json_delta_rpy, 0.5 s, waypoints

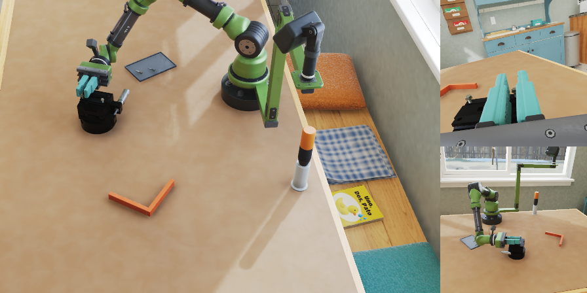R 512 90 123, 33 94 8, 94 -33 0, 13. Camera 364 1585 1354, -13 -70 -70, -99 14 4

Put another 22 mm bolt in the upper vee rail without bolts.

{"arm": {"position": {"x": -3.3, "y": -6.2, "z": 14.3}, "rotation": {"roll": -2.3, "pitch": -0.3, "yaw": 1.5}}}
